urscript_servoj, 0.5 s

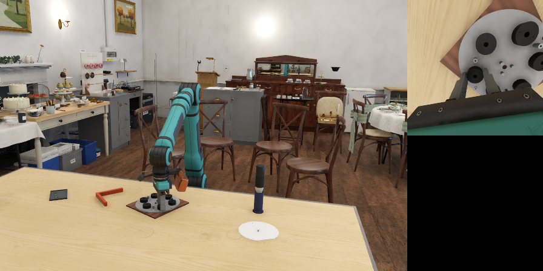R joints 22 10 107 0 63 -122, 675 -243 25, 0 1 -100, -99 -17 -1, 35. Base. Camera 2099 -322 671, -96 17 -23, 18 98 2
servoj([0.3785, 0.1741, 1.8635, 0.0061, 1.0989, -2.1276])
rq_move(174)
set_base([0.000, 0.000, 0.0000])

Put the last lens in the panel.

servoj([0.3781, 0.1739, 1.8614, 0.0054, 1.1025, -2.1270])
rq_move(139)
set_base([0.000, 0.000, -0.0001])
